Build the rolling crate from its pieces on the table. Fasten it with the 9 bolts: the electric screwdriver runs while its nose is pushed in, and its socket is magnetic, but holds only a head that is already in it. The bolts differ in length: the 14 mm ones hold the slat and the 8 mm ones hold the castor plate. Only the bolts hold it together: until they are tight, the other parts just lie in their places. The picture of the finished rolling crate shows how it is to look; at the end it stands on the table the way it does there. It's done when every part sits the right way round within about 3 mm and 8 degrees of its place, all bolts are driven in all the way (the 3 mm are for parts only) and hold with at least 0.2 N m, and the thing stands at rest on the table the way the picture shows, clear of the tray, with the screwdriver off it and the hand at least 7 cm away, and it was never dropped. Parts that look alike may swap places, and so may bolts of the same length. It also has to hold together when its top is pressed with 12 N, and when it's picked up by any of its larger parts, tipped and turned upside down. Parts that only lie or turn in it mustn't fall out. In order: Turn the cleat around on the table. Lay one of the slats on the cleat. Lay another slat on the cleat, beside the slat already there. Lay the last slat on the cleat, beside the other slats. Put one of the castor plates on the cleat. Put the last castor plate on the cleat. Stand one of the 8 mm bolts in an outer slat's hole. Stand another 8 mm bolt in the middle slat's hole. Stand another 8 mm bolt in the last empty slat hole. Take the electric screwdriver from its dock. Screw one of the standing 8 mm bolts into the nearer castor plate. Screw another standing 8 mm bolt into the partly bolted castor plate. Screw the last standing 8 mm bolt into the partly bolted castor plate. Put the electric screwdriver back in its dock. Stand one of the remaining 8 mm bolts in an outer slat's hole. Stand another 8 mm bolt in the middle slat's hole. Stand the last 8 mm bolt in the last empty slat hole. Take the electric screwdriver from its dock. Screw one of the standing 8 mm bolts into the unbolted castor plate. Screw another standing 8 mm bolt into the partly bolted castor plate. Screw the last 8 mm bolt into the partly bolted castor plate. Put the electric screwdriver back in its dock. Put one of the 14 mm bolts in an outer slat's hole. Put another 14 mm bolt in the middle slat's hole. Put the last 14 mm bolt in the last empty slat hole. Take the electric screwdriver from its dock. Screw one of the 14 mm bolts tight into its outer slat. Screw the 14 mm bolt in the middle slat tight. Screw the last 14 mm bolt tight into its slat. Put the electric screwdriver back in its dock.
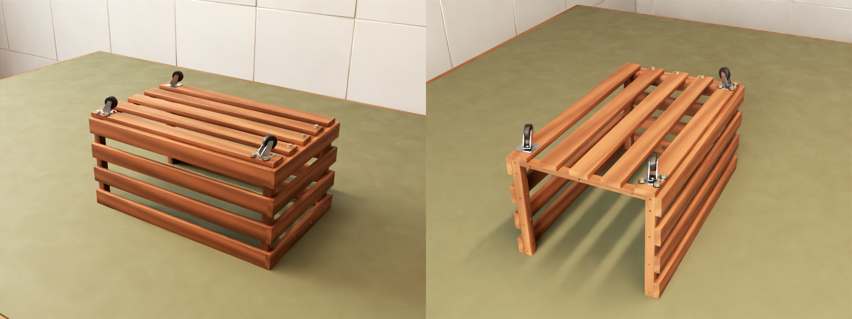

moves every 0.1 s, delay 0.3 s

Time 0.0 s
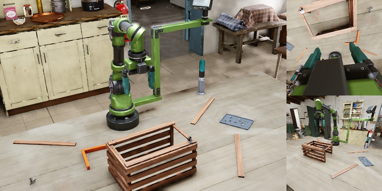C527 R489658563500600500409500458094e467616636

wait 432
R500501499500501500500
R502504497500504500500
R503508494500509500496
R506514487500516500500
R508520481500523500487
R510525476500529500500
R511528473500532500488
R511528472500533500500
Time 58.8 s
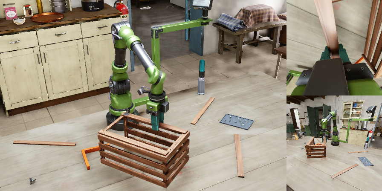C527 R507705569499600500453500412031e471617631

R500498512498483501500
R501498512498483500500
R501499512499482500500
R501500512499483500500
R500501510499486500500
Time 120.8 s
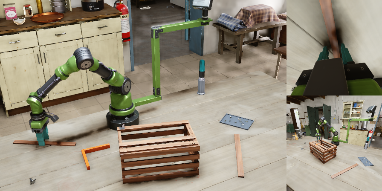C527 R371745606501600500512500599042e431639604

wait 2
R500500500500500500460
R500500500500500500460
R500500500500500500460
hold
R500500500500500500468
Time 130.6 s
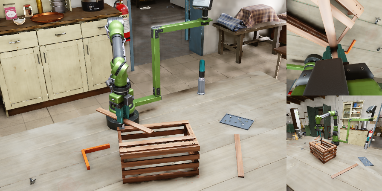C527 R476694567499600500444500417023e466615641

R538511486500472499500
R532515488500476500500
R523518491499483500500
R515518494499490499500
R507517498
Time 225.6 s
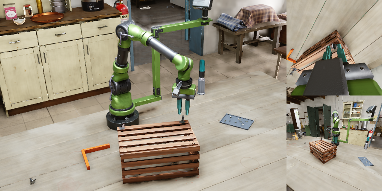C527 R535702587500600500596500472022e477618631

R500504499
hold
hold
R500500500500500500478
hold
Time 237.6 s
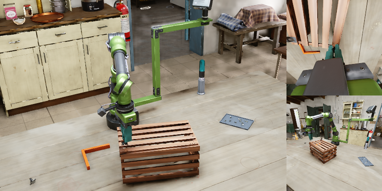C527 R476698537500600500545500411008e467624613

R499513500
R499510500
R499507500
R500505500
R501504500
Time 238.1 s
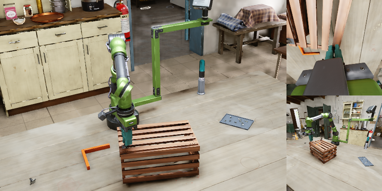C527 R476703538500600501546501411008e467625611

R501503500
hold
R501501500
hold
hold
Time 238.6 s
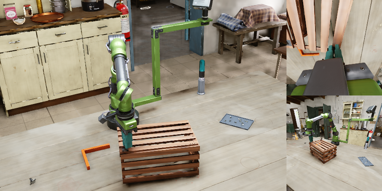C527 R476705537499600501546501411008e467625611

hold
hold
R501500500500500500514
hold
hold
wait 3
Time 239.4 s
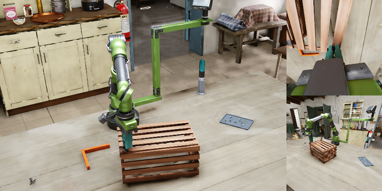C527 R476706537499600501545501411008e467625611

hold
R499500500
hold
hold
hold
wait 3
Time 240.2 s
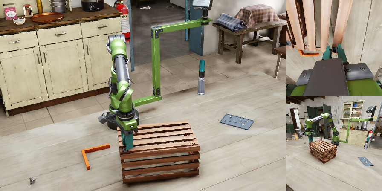C527 R476706537499600501545501411022e467625611

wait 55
R500499500
R500497500
R500495500
R500492499
R499488499
R498485499
R495484500500502500500
R488485500501505500500
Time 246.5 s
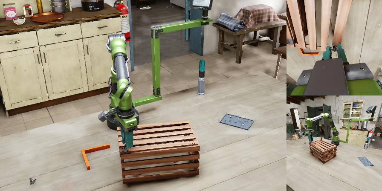C527 R476702537499600501546501411022e467625612

R479488500501508500500
R469495501501511501500
R461502501502514501500
R455510501502516500500
R453515501502517500500
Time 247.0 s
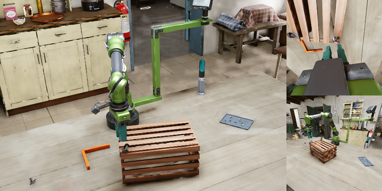C527 R467695537499600502535502406022e465624613

R454519502502517501500
R455521502502516501500
R452522501502516500500
R451521501501517500500
R453520502501517500500
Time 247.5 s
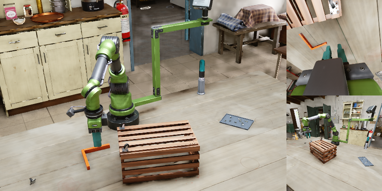C527 R442704538499600507505507400022e458627608

R455519502502517500500
R454520503502517500500
R455520503502517500500
R456520502501517500500
R457519501501516499500
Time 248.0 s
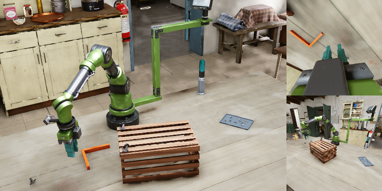C527 R417715538503599510473510404022e448635600

R455518501501516499500
R453518501502517499500
R453519501501517499500
R456519501501516500500
R461518501501514500500
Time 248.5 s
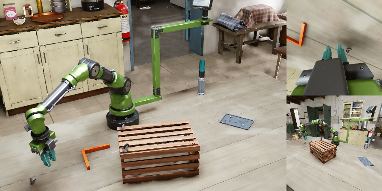C527 R392725539508599511444514418022e434649592

R469515501501511499500e479538495
R479511501500507500500
R490506499500504500500
R495502499
hold
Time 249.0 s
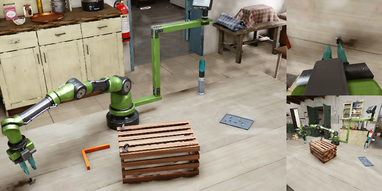C527 R374734540512599511427516434022e421669589

hold
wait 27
R500501500
R501504500
R501509500
R501514500
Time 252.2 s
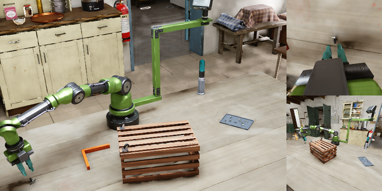C527 R372734539512599511426516435022e419671589

R501518500
R501518501
R501516501
R501512501
R501508501
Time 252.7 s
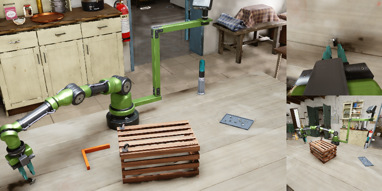C527 R373741539512599511426516435022e419673589

R501504500
hold
hold
R500501500500500500478
hold
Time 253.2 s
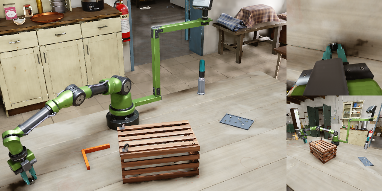C527 R373746540512599511426516435022e420673588

hold
hold
hold
hold
hold
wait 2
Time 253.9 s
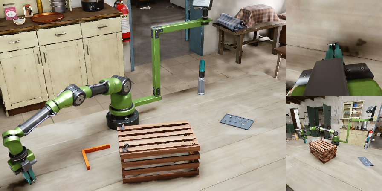C527 R373746540512599511426516435008e420673588

hold
hold
hold
hold
hold
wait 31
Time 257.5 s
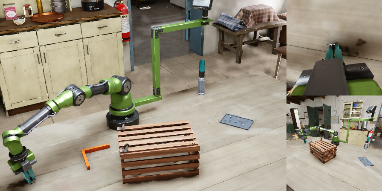C527 R373746540512599511426516435008e420673588

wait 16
R500499500
R500498500
R500495500
R500492500
R501490501
R502488502500499501500
R509486503501496502500
R518484505503493503500e524473496
R527482509504489505500
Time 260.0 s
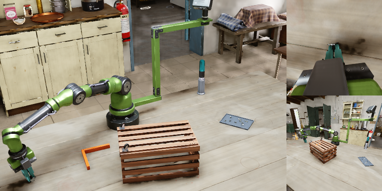C527 R374742540512599511426516435008e421669589

R533481512505487506500
R536481513505485507500
R536482512505484508500
R537481512505484508500
R538480512504485508500
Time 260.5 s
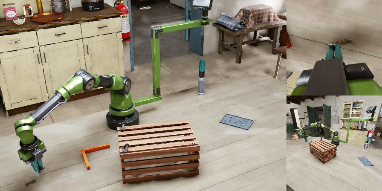C527 R386733545500598517438514423008e439650590

R539479512504485508500
R538479511503484509500
R537479510502484509500
R537478509502484509500
R536478509502484509500
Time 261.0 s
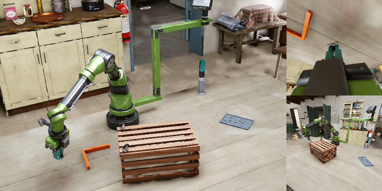C527 R407722551479595521461512409008e459633600

R536479510501484509500
R537479511500485508500
R538479511500485508500
R538478510500484509500
R538478510499484509500
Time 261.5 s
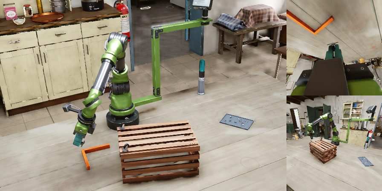C527 R427710557457590512489508401008e470622619

R538479509498484509500
R539480509498484508500
R540481507497484508500
R542484505497484509500
R544489505496483509500
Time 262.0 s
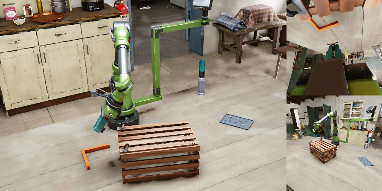C527 R447698562442581494518506402008e470616636

R546494506495482508500
R547499506495482508500
R546502505494482508500
R546503507494482507500
R548503509493481506500
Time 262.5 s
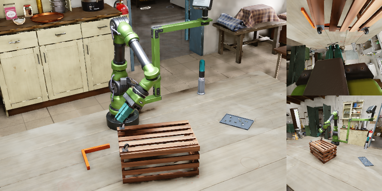C527 R471692566436569467548503412008e470615642

R548503511492481506500
R547504512492482506500
R547504514492482506500
R548504514492481505500
R548504512492481504500
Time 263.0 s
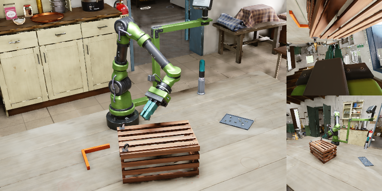C527 R497693571444554437575501434008e477616641

R548505510491482504500
R544507509491483503500
R538509508493485502500
R527508506495489501500
R517506504496493501500
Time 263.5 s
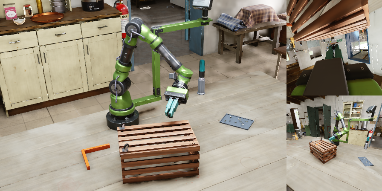C527 R524696578466538414593500463008e490620641

R508504501498496501500
hold
R500500500
hold
hold
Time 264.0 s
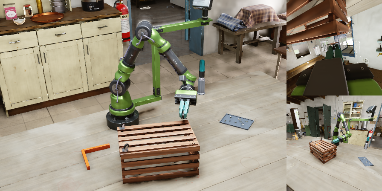C527 R534699581479530407598500478008e496622641

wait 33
R500501500
R499503499
R499505498
R498508498
R498509499
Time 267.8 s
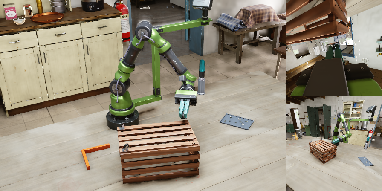C527 R534699580479531407598500478008e496623641

R499507499
R500505499
R501503500
hold
hold
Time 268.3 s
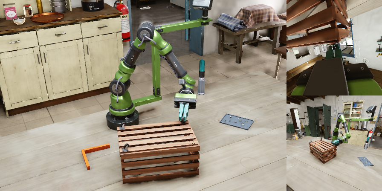C527 R533703580479531407598500478008e498624640

R500500500
hold
hold
hold
R500500500500500500514
R500500500500500500512
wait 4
